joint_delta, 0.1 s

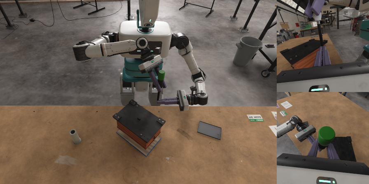R joints 108 20 -82 120 -106 73 -115, 418 85 1101, 49 45 -75, 67 -75 -1, 30. L joints 12 33 -10 103 -65 77 -71, 407 85 968, -1 -99 -11, -100 1 0, 2. Torso joints 351. Base. Camera 1087 -64 1767, -69 2 -72, 1 100 2

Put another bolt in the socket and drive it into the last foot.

R497500496502496500503471 L499499502500504499499498 B500500500
